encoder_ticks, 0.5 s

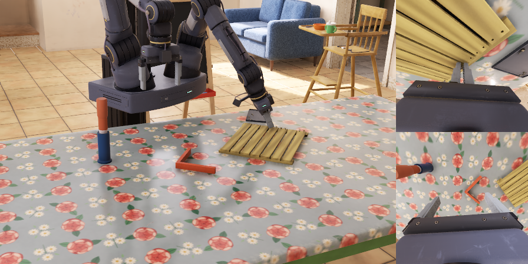R joints 16 15 2 93 -21 69 13, 433 -372 1022, 0 0 -100, 34 94 0, 110. L joints -45 74 -43 87 -4 30 78, 553 106 790, 26 34 -90, -76 65 3, 6. Torso joints 508. Base. Camera 1514 -1470 1446, -60 72 -36, 76 65 2
2231,2213,2072,3103,1806,2830,2193,110,1533,2887,1561,3043,2005,2386,2940,6,508,0,0,2048

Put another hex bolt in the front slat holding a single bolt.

2231,2213,2072,3103,1806,2830,2193,110,1533,2887,1561,3043,2005,2386,2940,21,508,0,0,2048
